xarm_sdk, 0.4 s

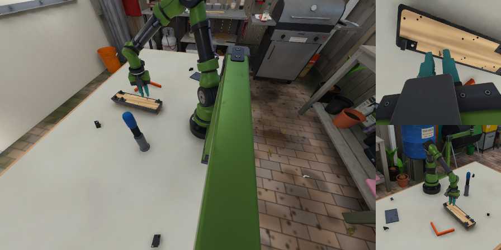R 361 -77 97, 0 0 -100, 91 41 0, 18. Camera -3 427 540, 14 -60 -78, -97 -23 0
arm.set_servo_cartesian([360.9, -77.4, 97.3, -180.0, 0.1, 114.1])
arm.set_gripper_position(163)

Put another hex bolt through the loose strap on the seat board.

arm.set_servo_cartesian([362.3, -81.8, 89.6, -180.0, -6.6, 114.1])
arm.set_gripper_position(117)
